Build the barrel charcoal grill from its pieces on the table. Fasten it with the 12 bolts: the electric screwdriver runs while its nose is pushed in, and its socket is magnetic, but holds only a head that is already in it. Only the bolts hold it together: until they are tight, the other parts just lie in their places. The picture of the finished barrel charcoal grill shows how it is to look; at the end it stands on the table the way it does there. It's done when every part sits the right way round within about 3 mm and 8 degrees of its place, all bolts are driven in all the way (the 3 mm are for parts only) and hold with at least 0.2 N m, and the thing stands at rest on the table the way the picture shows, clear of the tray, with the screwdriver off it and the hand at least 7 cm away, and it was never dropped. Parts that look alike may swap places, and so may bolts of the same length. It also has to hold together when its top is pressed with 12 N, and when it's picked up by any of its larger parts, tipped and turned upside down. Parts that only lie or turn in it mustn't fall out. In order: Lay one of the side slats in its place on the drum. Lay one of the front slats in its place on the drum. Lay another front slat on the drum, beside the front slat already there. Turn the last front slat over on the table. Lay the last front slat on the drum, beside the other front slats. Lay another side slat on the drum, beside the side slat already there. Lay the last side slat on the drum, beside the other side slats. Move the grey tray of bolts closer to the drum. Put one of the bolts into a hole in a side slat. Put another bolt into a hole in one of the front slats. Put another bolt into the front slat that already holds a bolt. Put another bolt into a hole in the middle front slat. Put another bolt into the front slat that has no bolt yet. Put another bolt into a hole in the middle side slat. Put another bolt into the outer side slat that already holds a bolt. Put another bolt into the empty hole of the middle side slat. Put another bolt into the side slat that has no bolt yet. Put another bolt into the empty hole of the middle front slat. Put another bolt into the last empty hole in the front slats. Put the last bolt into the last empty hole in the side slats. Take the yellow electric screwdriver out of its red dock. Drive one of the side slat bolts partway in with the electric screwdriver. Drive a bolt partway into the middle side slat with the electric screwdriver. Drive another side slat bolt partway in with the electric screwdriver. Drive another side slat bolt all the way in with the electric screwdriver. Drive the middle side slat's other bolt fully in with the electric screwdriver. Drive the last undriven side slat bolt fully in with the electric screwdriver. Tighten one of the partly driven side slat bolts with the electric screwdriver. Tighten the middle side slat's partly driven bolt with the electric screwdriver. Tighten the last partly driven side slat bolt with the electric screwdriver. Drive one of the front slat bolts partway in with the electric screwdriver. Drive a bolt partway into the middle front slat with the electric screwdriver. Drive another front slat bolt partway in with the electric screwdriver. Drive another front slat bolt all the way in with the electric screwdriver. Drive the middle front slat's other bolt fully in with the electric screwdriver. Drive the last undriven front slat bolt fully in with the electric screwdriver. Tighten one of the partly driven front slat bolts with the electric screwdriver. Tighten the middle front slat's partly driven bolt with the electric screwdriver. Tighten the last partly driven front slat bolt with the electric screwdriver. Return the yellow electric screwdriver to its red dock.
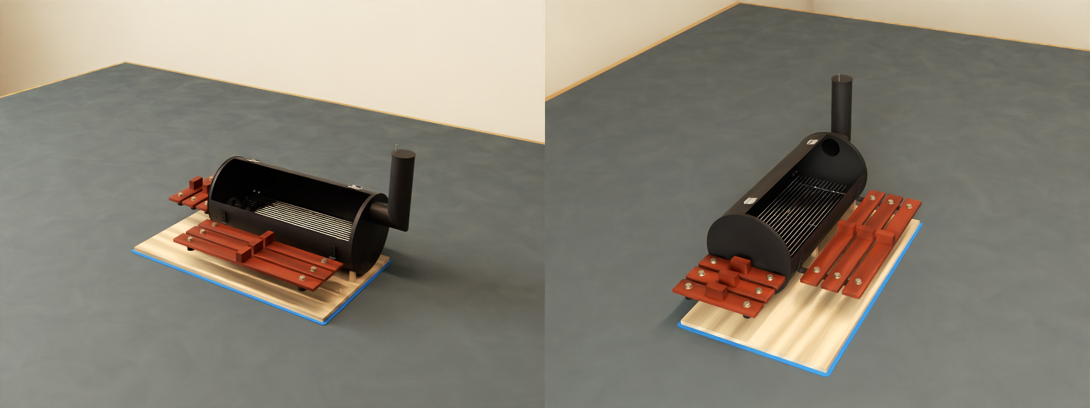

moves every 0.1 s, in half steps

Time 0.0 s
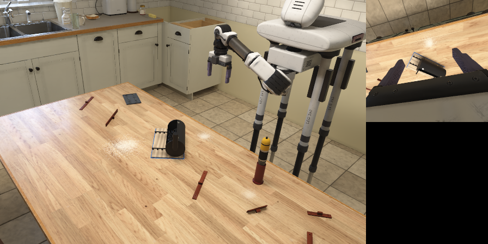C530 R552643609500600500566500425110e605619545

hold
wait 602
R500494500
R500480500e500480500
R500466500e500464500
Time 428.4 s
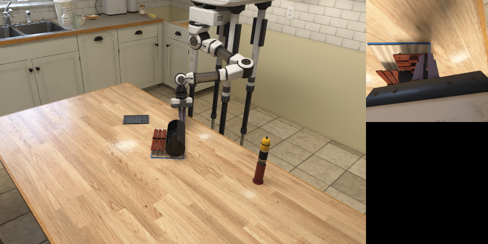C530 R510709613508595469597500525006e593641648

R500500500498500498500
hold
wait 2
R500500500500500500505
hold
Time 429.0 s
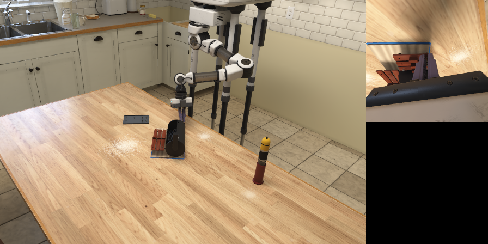C530 R510709613508594468597500525006e593641648

hold
hold
hold
hold
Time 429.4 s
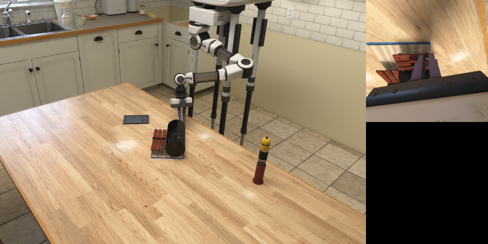C530 R510709613508594468597500525011e593641648

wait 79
R500498500
R500488500
R498476500
R494462501504502501500
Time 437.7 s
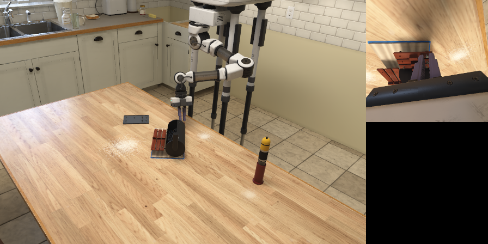C530 R510707613508594468597500525011e593640648

R484454504510504503500
R461466510523504505500e475498479
R438482517531506508500
R424494521535508507500
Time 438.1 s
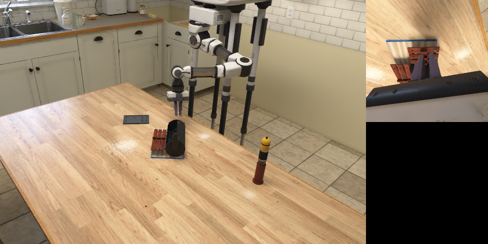C530 R502700615504598482598500521011e588638643

R418498522535508507500
R412498523535508507500
R411498525537508507500e420528461
R409500527537508505500
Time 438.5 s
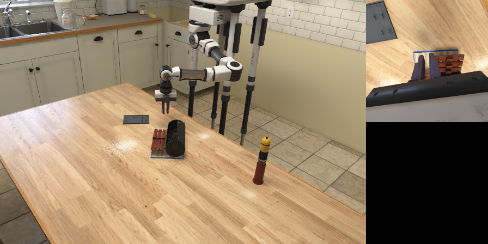C530 R484699620499600508599500516011e573643634

R407500525535508505500
R405502526535508505500
R407504527537508505500
R407506527537508503500
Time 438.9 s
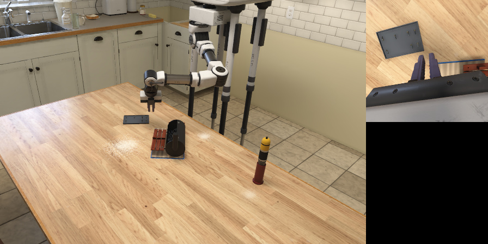C530 R464700626497594535600500509011e553647628

R409508527535508503500
R409510527535508503500
R411512525535508503500
R414516522536508501500
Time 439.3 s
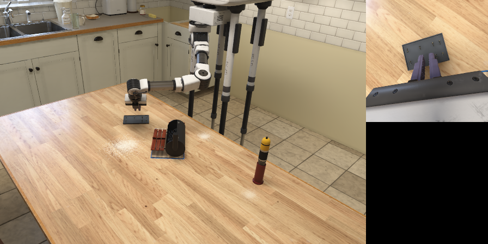C530 R444701631498581559600500503011e530651627

R420524521536508501500
R432540520533506501500
R448552516528506500500
R471552508516504500500
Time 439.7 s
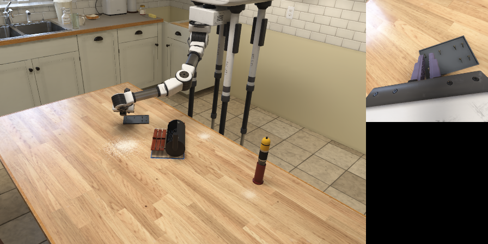C530 R429709635502564577600500497011e506656632

R488540504506500499500
R500522498
R500506498
hold
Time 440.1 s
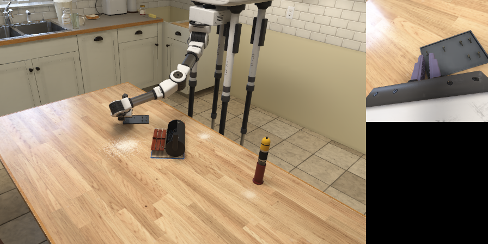C530 R428714636502562579600500497011e502657635

hold
hold
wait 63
R500496500
R500486500
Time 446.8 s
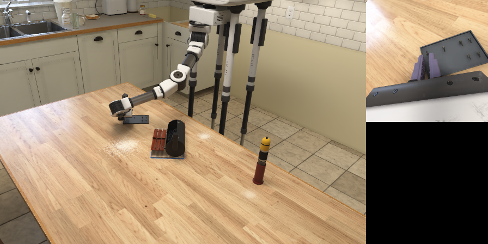C530 R428714635502562579600500497011e502657635

R498478502494500501500
R497478505480498501500
R495484505468496501503
R495492507462494501500
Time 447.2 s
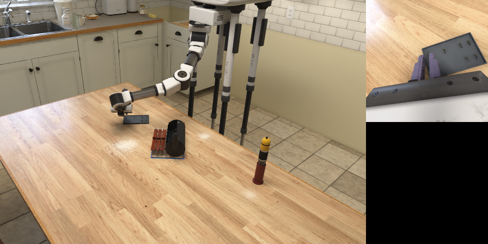C530 R427710636501572570600500499011e508655631

R493498507462494501497
R493500507462494499500
R491500507462494499496
R493500507462494499500e515482490
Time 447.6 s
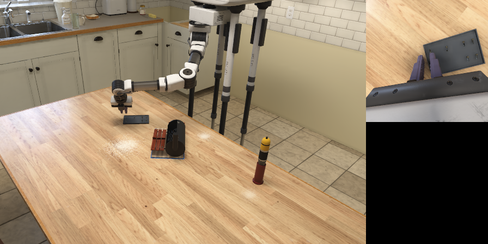C530 R426710638499589546600500503014e515650628

R493500507462496499496
R493502507462496499500
R493506507461494497497
R493510507461494497500
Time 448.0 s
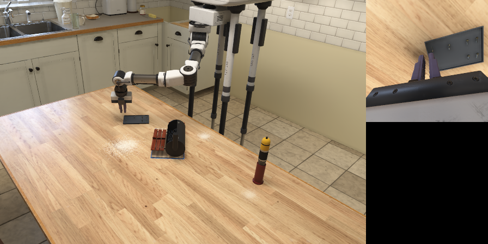C530 R424710639499598519600500507010e515646626

R495516507465496499500
R497522505476498499500
R498522502486498498500
hold
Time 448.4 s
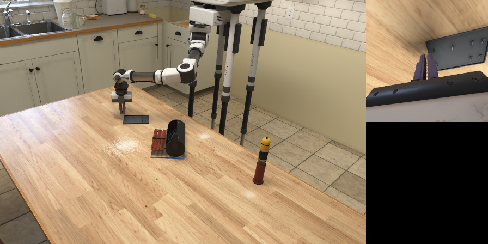C530 R423714640500600500600500509004e512643626

hold
hold
hold
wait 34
R500506500
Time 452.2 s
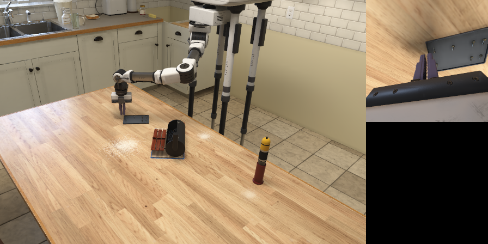C530 R423715640500600500600500510004e512643627

R500514500
R500522500
R500524500
R502520502
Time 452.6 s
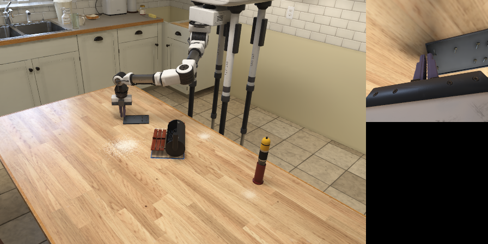C530 R423719640500600500600500510004e511645627

R504512501
R508504501
R508500501
R508500501
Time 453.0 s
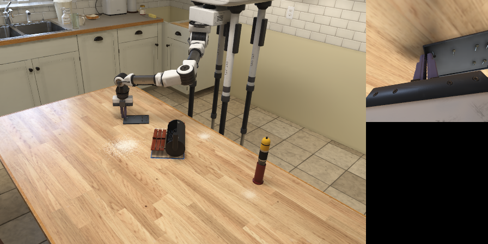C530 R425720640500600500600500510004e513646627

R508500499
R508500499
R508500501
R510500503
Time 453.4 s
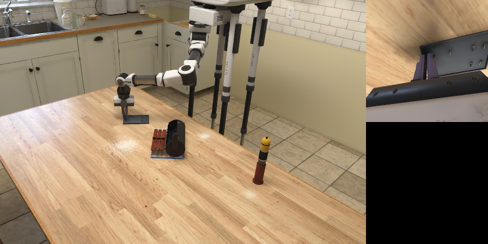C530 R427720641500600500600500510004e514646627

R508498501
R504490499
R498480500e500498500
R494476501
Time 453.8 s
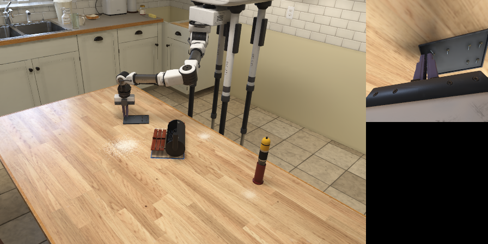C530 R427717641500600500600500510004e515645626

R494478501
R496482501
R498488500
R498494500
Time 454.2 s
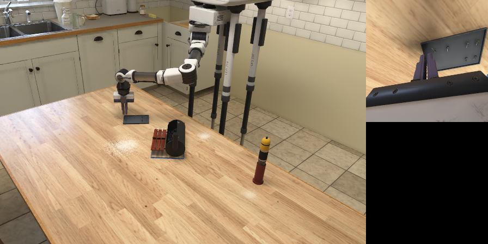C530 R426714641500600500600500510004e515644626

hold
hold
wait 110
R502498500504498501500
R504492497514492502500
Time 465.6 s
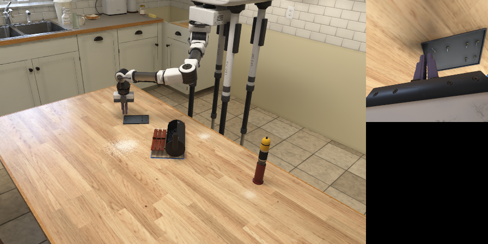C530 R426714641499600502599500511004e515644626

R505490495523486503500
R509494495529484504500
R511496494533482505504
R511498494535482507500
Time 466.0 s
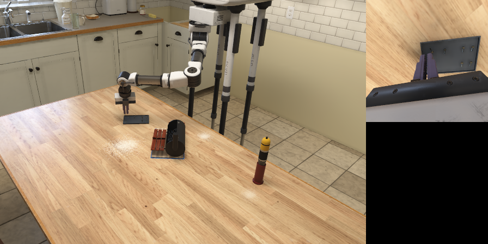C530 R428712640494597523597500523004e521648626

R509500495536482509505
R509500495534480511500
R511500494534480511500
R513500494534482511500
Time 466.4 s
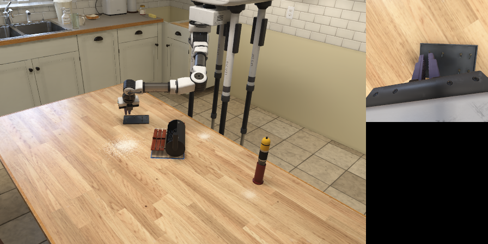C530 R430712639484589543594500535009e529656628

R511502494532482512500
R511502494530480514500
R511504494531480516505
R509504495531482518500
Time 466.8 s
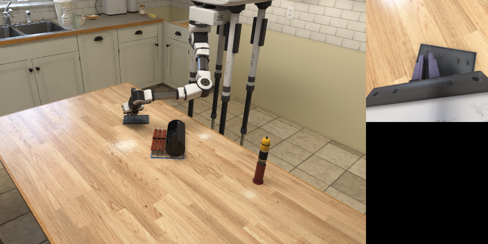C530 R433713637466572560587500549009e537665633

R508506497526486514500
R506510497518490510500
R504510499511492507497
R502506500
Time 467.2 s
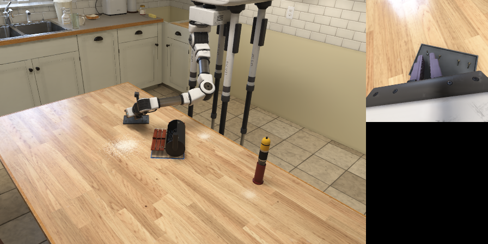C530 R434714637456561565583500556014e541672638

hold
hold
hold
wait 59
R495504507
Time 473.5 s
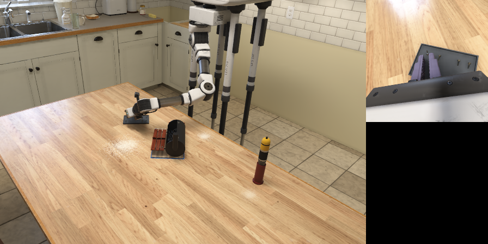C530 R434715637456562565583500556011e541672638

R490508516
R485512522500498500500
R485516524
R489518520500498500500
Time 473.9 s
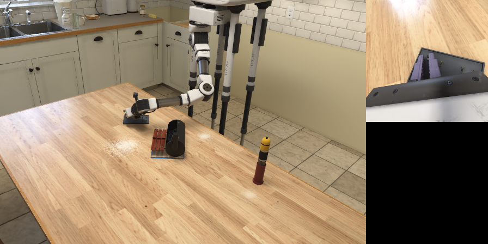C530 R431717641455562565582500557011e540674639

R493516509
R498510502
R500506500
hold
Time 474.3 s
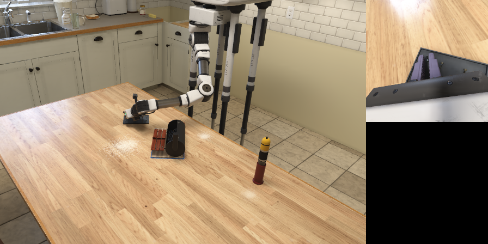C530 R431719642455562565582500557011e540675640

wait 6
R498502502
R498502502500500500497
hold
hold
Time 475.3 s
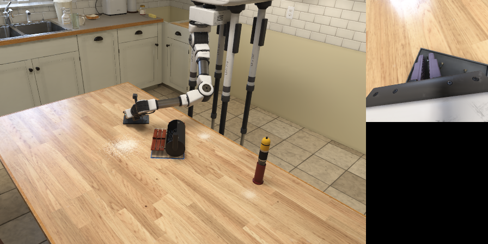C530 R430719642455562565582500557011e539675640

hold
R500502500500500500497
hold
hold
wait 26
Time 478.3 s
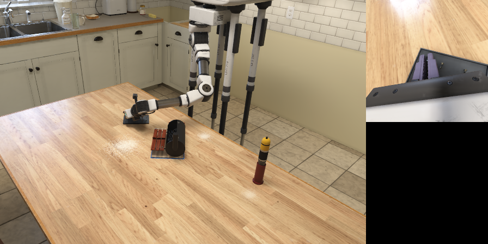C530 R431719642455561565582500557006e539675640

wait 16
R500500500
R500490500
R501474496498498498500
R511446478491496493500e516476482
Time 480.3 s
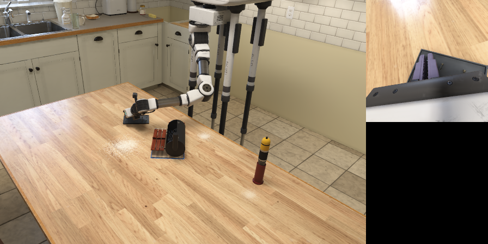C530 R431717642455562564582500557006e540674639

R522428456484492488500
R537440434480488485500
R546462415475488481500
R551480406475488479500
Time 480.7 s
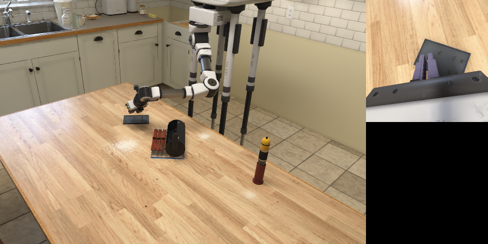C530 R437706632457573553578500563006e546663633

R551486406477488479500
R553490404477488481500
R553492404477488481500
R553496404479488479500
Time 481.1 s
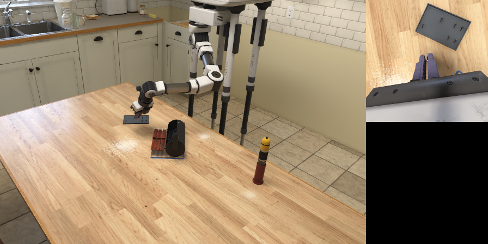C530 R449703609466588534571500570006e550652629

R551498406481488478500
R551498406481488478500
R553498404479488479500
R553498404479488477500
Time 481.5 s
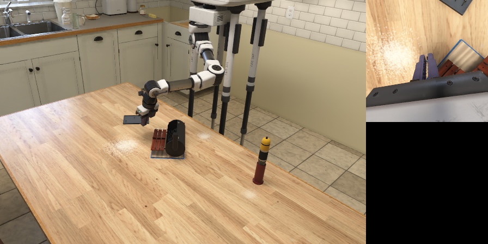C530 R461702588479596518565500576006e550643626

R551500404481488477500
R551504404481488477500
R551506404480488475500
R550508408480486473500
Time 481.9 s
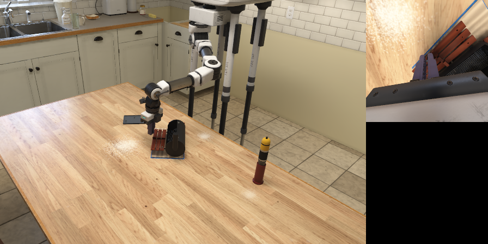C530 R472703568495600503558500582006e544636623

R545510417482488474500
R532514441485490480500
R518514467490494485500
R506510487
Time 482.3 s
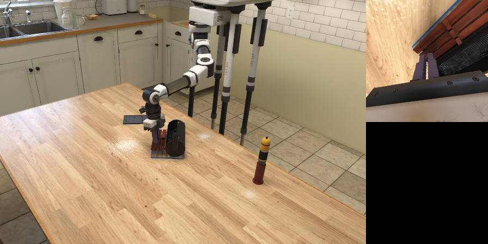C530 R479705555510599494552500586006e536633622

hold
hold
hold
hold
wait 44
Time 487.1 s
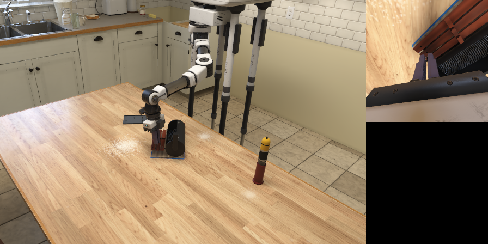C530 R479705554512599493551500586006e535633622

R500504500
R500510500
R500516500
R500520500
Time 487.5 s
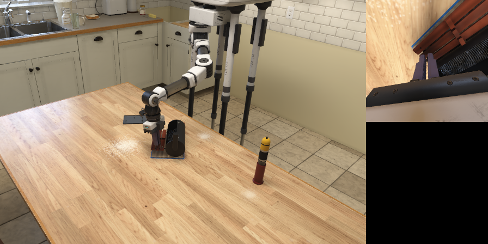C530 R479708554512599493551500586006e535634622

R498516500
R498510500
R500504500
hold
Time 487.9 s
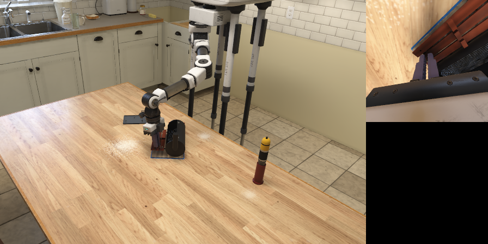C530 R479710554512599493551500586006e534635622

R500502498
R500502498
R502502500
hold
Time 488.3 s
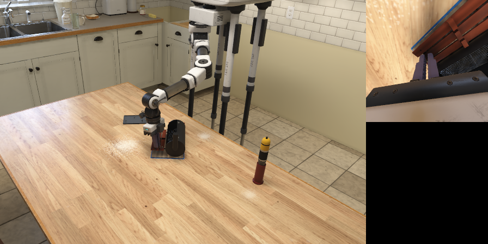C530 R479710554512599493551500586006e534635622

R502502500495498495500
R500502500492500487500
R496502503487500480500
R496500503484500476500e472498500
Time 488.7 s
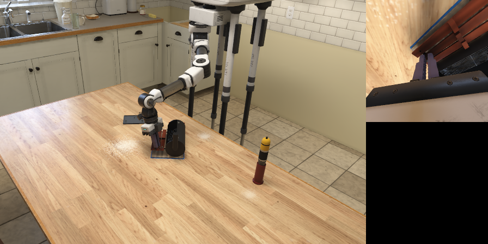C530 R479711554522596486551501586006e532635622

R498500502489500481500
R498502502495500491500
hold
R500498498
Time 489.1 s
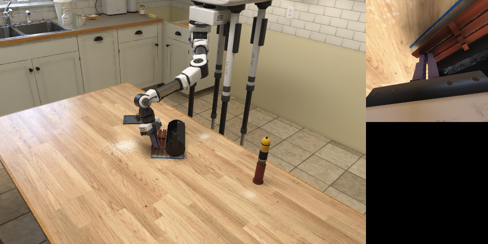C530 R479711555529594482551501586006e529635623

hold
R500500500
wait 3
R500502500
hold
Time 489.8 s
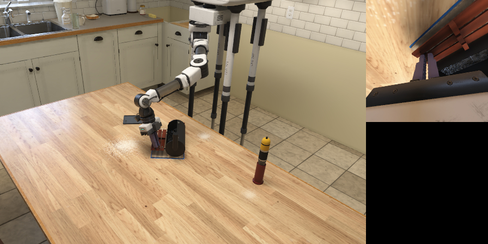C530 R479711555528594482551501586006e529635623

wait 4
R500500500500500500505
hold
hold
hold
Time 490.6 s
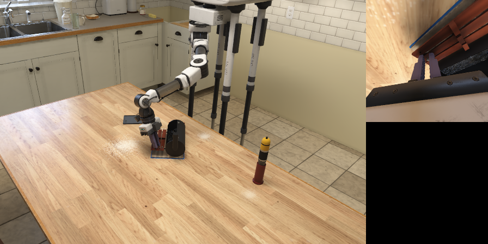C530 R479711555528594482551501586011e529635623

hold
hold
hold
hold
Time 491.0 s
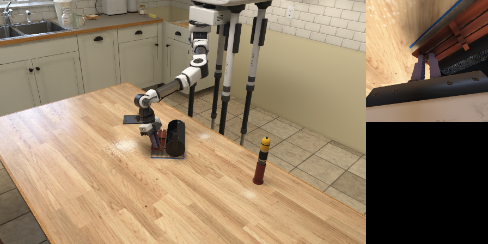C530 R479711555528594482551501586011e529635623

hold
hold
hold
hold
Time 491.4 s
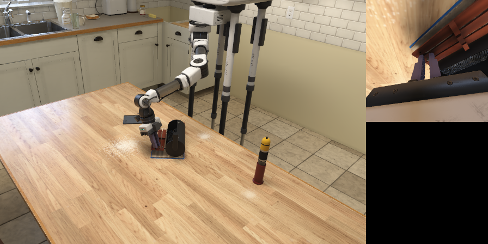C530 R479711555528594482551501586011e529635623

hold
hold
hold
hold
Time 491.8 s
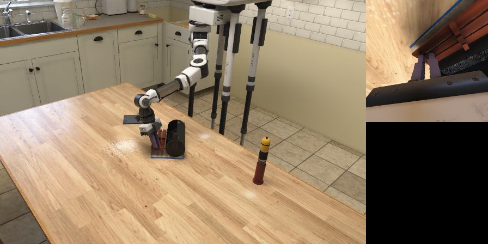C530 R479711555528594482551501586011e529635623

hold
hold
hold
hold
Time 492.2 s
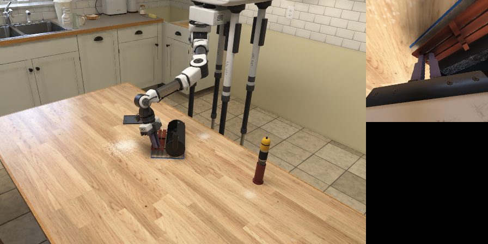C530 R479711555528594482551501586011e529635623

hold
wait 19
R500490502
R500478502
R495468511503490506500
